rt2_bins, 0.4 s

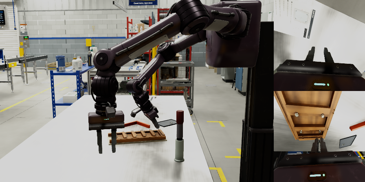R 375 -255 821, -40 -30 -87, 45 -89 10, 6. L 520 483 976, 0 0 -100, 97 26 0, 31. Base. Camera 342 1362 1336, 9 -98 -19, -100 -9 -1

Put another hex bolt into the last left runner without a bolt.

0 128 128 122 128 128 128 254 128 128 128 128 128 128 183 128 128 128
